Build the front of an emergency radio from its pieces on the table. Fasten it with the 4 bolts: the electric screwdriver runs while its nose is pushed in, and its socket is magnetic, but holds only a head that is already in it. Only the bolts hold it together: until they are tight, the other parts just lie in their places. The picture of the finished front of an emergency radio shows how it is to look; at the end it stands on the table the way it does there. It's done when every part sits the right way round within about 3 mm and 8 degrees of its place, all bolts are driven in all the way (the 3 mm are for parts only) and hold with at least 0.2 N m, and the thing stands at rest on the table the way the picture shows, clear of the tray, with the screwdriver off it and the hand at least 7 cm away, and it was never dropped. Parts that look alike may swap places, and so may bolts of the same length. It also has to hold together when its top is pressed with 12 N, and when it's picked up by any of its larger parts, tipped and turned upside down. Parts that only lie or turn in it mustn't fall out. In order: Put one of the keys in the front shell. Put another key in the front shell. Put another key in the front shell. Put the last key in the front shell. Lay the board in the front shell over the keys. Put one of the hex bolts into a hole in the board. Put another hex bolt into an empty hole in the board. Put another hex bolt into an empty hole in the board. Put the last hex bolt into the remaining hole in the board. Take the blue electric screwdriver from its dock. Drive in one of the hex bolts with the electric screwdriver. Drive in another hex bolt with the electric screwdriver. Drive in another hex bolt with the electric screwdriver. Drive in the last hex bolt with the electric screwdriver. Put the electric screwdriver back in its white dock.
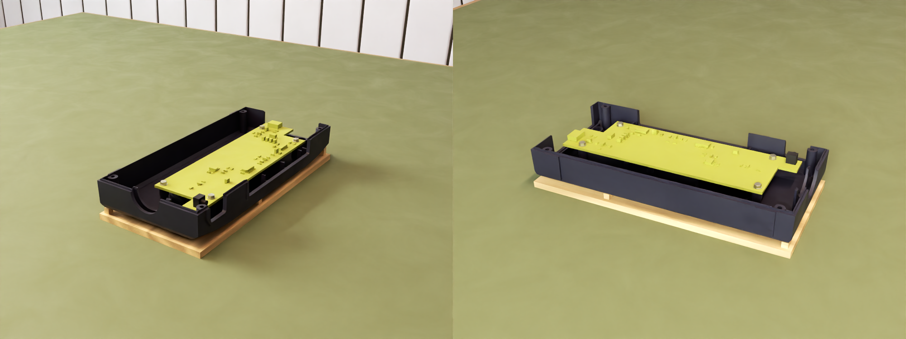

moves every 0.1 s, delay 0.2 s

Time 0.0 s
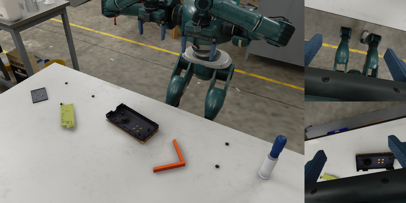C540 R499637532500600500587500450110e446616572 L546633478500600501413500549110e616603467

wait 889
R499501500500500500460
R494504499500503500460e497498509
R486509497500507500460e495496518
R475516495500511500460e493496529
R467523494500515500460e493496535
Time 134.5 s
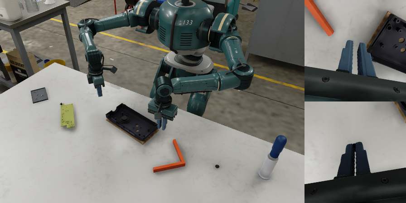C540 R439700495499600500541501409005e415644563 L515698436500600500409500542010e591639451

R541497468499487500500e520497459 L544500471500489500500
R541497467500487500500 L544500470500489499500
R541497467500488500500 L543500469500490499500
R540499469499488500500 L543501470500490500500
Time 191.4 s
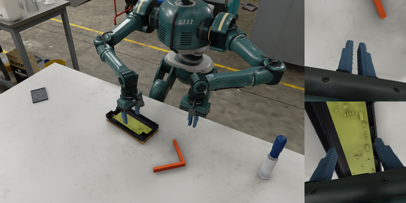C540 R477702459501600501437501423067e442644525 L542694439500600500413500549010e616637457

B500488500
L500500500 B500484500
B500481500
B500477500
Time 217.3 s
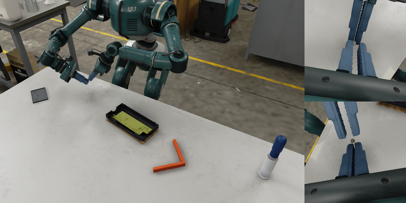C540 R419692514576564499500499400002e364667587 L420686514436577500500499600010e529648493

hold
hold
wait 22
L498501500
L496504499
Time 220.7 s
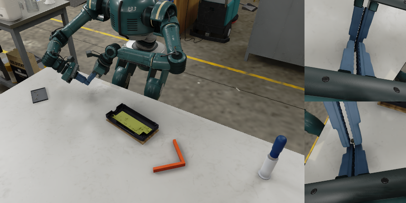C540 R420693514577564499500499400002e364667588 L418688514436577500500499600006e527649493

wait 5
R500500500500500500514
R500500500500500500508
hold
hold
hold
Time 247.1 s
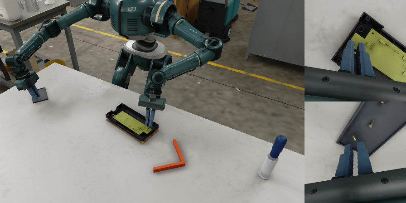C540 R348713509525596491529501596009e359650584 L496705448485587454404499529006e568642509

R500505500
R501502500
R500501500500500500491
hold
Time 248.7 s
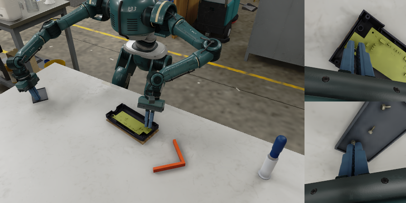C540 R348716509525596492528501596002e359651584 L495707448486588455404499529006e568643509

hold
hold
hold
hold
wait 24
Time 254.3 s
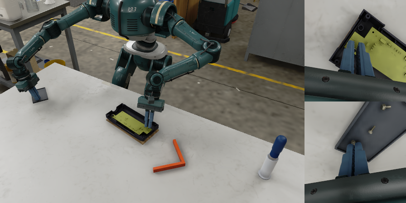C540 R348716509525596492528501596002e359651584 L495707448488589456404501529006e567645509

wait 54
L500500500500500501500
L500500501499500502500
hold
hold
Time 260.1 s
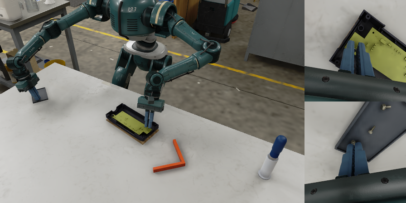C540 R348716509525596492528501596002e359651584 L495707448487589456404500529006e568644509

hold
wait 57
L500501500
L500502500
L500502500
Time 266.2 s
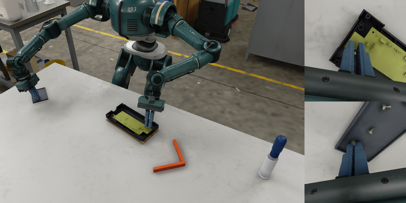C540 R348716509525596492528501596002e359651584 L495707448486589455404500529006e568644509

L500502500
L500502500
L500502500
L500502500
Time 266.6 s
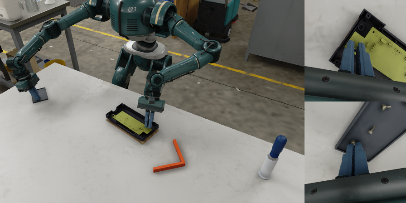C540 R348716509525596492528501596002e359651584 L495708448486588455404500529006e568645509

L500502500
L500502500
L500503500
hold
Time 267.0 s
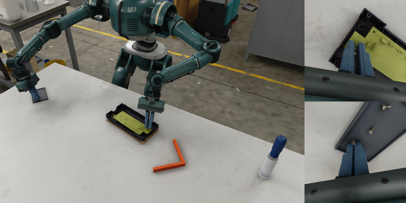C540 R348716509525596492528501596002e359651584 L495708448486589455404500529006e568645509

hold
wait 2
Le500510502
hold
hold
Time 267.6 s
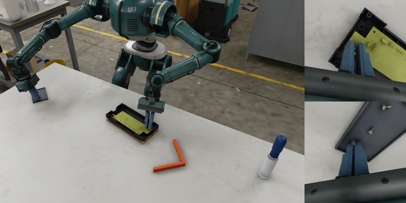C540 R348716509525596492528501596002e359651584 L495709448486588455404500529006e568646509

hold
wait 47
L500501500500500500515
R501496500 L500501500500500500504
R501490500
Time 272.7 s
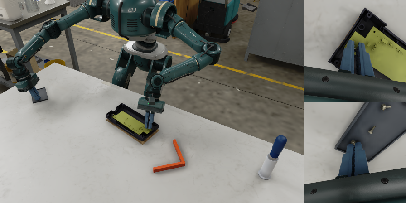C540 R348716509525596492528501596002e359651584 L495709448486588455404500529007e568647510

R504483499499496500500
R510479498496491499500
R519480495493484498500 L499497500
R527483494490476498500 L499492500
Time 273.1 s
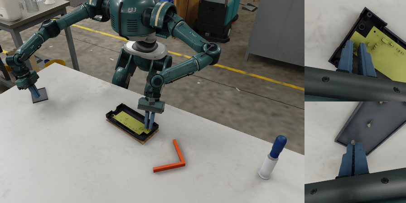C540 R350710509526596491522503598002e357649586 L495709448486588455404500529010e568647510

R535487492487470498500 L499487500
R540491492485467498500 L500485500500499501500
R542494492483465498500 L498484502502495503500
R544495492480463498500 L496484503504490506500
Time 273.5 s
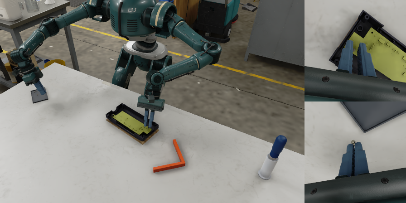C540 R364704505533593486481521596002e356650588 L495704448486588455404499528010e568646510

R546495492478462499500 L494485505507484510500
R547496491478463501500 L492488506509479513500
R548494489476463502500 L491491507510474515500
R547494489475464502500 L490493508511471515500
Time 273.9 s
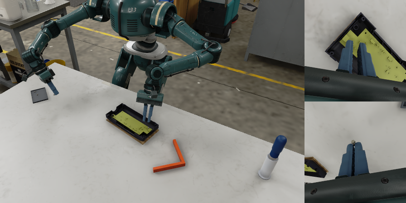C540 R384701502543588479436546561002e357654589 L493698450483590460401484506010e568645509

R547494491474464502500 L488494509513469516500
R547494491474465503500 L487495510515466517500
R546494491473466505500 L486497510517463517500
R546495491471467505500 L486497511518461517500
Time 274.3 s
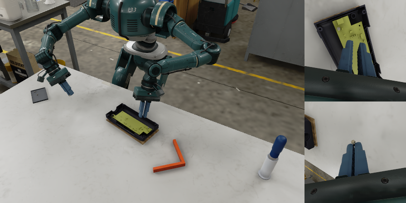C540 R404699497552581472416555501002e360659587 L488695454478592469416466458010e566647508

R546494491470468505500 L486497511519461516500
R546494490470469506500 L487497511519461514500
R546496490471472507500 L487497511520461513500
R547499490472474507500 L486497511521460512500
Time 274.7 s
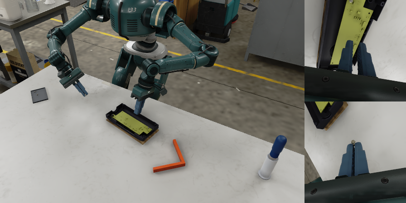C540 R424696494560572466426534443002e365663583 L482694459471594480462470412010e563649506

R542503489476479506500 L487498511522461510500
R536509488482485504500 L486497512522461509500
R527512489489491502500 L486497512522461508500e494501497
R518511491 L486496511523461507500
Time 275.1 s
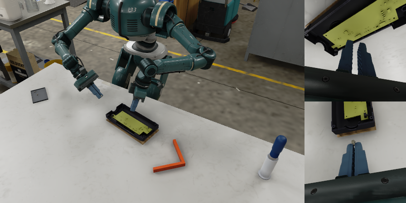C540 R442698489565565462447503415002e373668577 L476693464465593492521499402010e560651505

R508508495 L486496510524461505500
R502504498 L486497510525461504500
L486496511526462503500
L487496511526462502500
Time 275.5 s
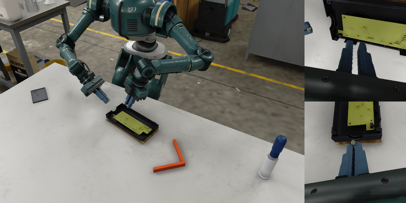C540 R447701486566564461450499414002e377670575 L470691469459591502569532435010e557653504

L487496511527463501500
R500500500 L486496511528463500500
L486496511528464498500
L486496511528464496500
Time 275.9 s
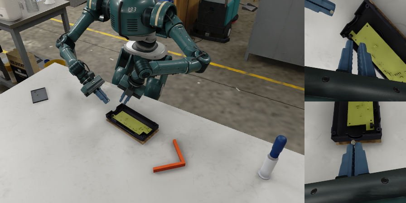C540 R447701486566564461450499414002e377669575 L464689474453587514588548497010e554654503

L486496511528466496500
L486497511527468495500
L486500511527470494500
L485502511525473494500
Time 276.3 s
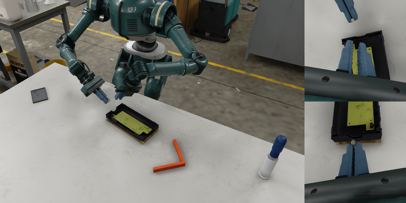C540 R447701486566564461450499414002e377669575 L458688479449582524576531557010e551656502

L482508512521477495500
L480515513516482496500
L483518512510490497500
L488515508504496499500
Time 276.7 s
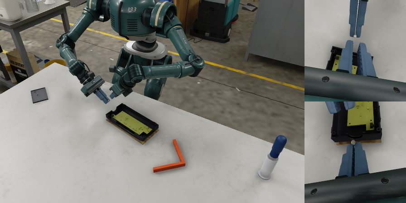C540 R447701486566564461450499414002e377669575 L450691484445578531553503585010e547659501

L493509504
L497504501
L499501500
hold
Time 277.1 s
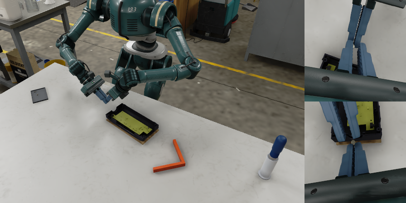C540 R447701486566564461450499414002e377669575 L447695486445577532550499587010e545662501

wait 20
L498502500
L496504501
L495505501
L496505501
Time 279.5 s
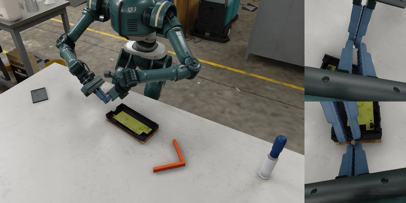C540 R447701486566564461450499414002e377669575 L446696486445577532550500587010e544662501

L498503501
L500501501500500500490
L500500500
hold
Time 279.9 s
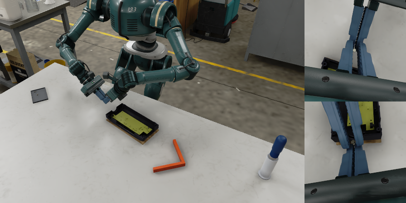C540 R447701486566564461450499414002e377669575 L445697487445577532550499587010e543663501

hold
hold
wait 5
R500500500500500501514
R500500500500500501508
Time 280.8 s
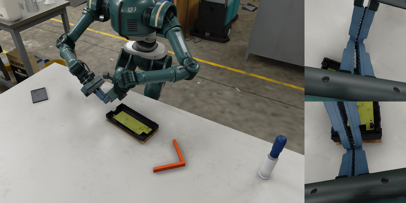C540 R447701486566564461450499414002e377669575 L445697487445577532550499587006e543663501

R500500500500500500500
hold
hold
R497497502
R494494504
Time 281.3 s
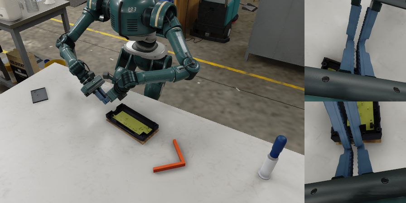C540 R447701486566565461450499414009e377669575 L445698487445577532550499587006e543663501

R495494503
hold
hold
R499500500
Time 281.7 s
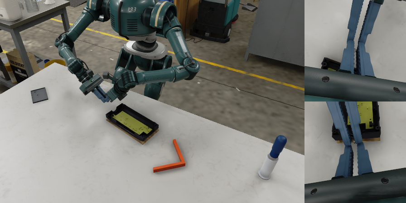C540 R445699488566565461450499414009e375669576 L445697487445577532550499587006e543663501

hold
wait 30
R499499501 L501499499
R493495504 L505495496
R486492507501500501500 L509493490499501499500
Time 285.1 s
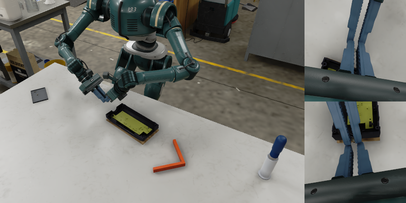C540 R445699488566565461450499414009e375669576 L445697487445577532550499587006e543663501

R478491509504501503500 L512496480496505496500
R470493510507502504500 L514502472494508493500
R465496512509503505500 L514509468494509491500
R461500514510504507500 L513514470494508492500
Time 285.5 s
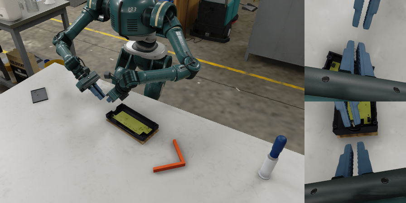C540 R438696491563568463449501414009e369665579 L449696480449580532554501584006e541660500

R458502515511504508500 L509518480495506494500
R454503515513505509500 L505518489497504496500
R450504516515506510500 L503516496
R448504516515506512500 L501512499499500500500
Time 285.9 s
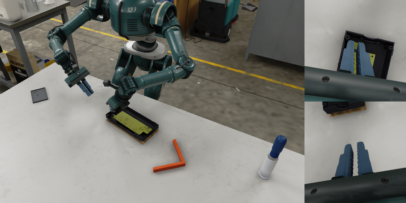C540 R421696497554579471443508418009e363659583 L454702470461587531563501578006e536659497

R448504517515507513500 L500507501
R447504517515508513500
R446506517514508513500 L500500500
R446506516514508513500
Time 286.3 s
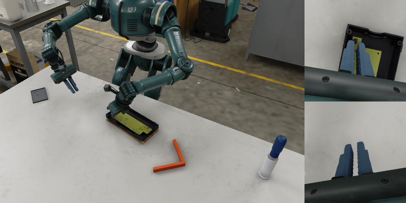C540 R399698504537592485433515427009e358651585 L454706469462587530563501577006e536660498

R444506517514508514500
R444505517513508515500
R445505517512508515500
R447506516511508515500
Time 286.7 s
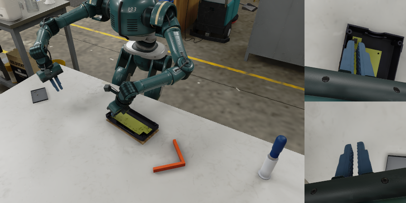C540 R375700512518598501422515439009e356646586 L454706469462587530563501578006e536660498

R449507516511507515500
R453509515510507514500
R461515512508506511500
R471520509505504509500
